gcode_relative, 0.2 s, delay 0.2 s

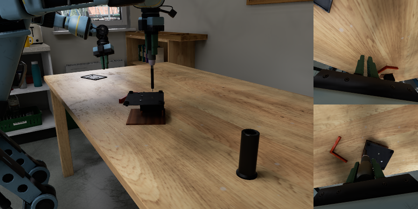R 525 -210 238, 0 0 -100, 0 -100 0, 35. L 523 352 98, -14 -45 -88, 74 -64 20, 10. Base. Camera 50 -1098 356, 46 83 -31, 87 -49 -2

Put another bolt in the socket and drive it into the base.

T1 G91 G1 X0.0 Y0.0 Z0.0 A0.0 B0.0 C0.0 S0.0
T2 G91 G1 X-0.8 Y47.3 Z-7.4 A7.1 B1.6 C13.4 S10.2
